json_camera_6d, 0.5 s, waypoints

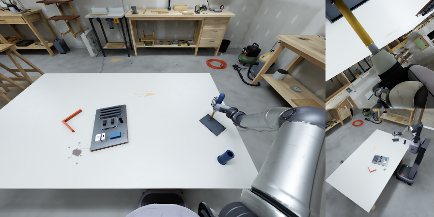R 347 -50 709, 19 -69 70, -97 -2 25, 0, tips 14 55 98, 17 60 105, 4 32 102, -11 49 102. Base. Head 0 50. Camera 1408, 0 -65 -76
{"arm": {"position": [0.347, -0.050, 0.709], "rotation": [0.154, 0.723, 0.673, -0.969, -0.024, 0.248], "gripper": 0.000, "thumb": [0.014, 0.055, 0.098], "index": [0.017, 0.060, 0.105], "middle": [0.004, 0.032, 0.102], "ring": [-0.011, 0.049, 0.102]}, "base": [0.000, 0.000, 0.000], "head": [-0.001, 0.866]}

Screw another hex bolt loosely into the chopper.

{"arm": {"position": [0.323, -0.071, 0.728], "rotation": [0.180, 0.684, 0.707, -0.980, 0.185, 0.072], "gripper": 0.000, "thumb": [0.017, 0.067, 0.091], "index": [0.017, 0.054, 0.104], "middle": [0.005, 0.027, 0.099], "ring": [-0.011, 0.049, 0.102]}, "base": [0.000, 0.000, 0.000], "head": [0.000, 0.866]}
